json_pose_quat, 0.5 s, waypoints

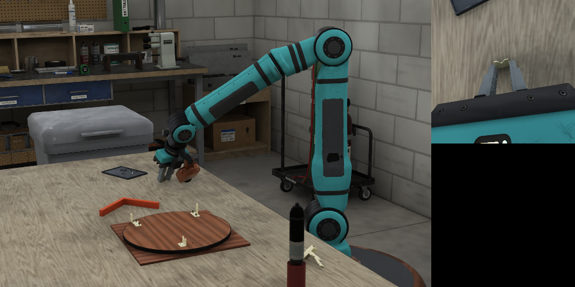R 523 -307 22, 14 -47 -87, -96 -27 -1, 24. Camera 1220 1724 644, -39 -89 -23, -91 41 -2
{"arm": {"position": [0.523, -0.307, 0.022], "rotation": [0.149, 0.770, -0.587, 0.201], "gripper": 0.024}}

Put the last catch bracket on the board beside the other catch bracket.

{"arm": {"position": [0.521, -0.298, 0.016], "rotation": [0.060, 0.791, -0.604, 0.081], "gripper": 0.022}}
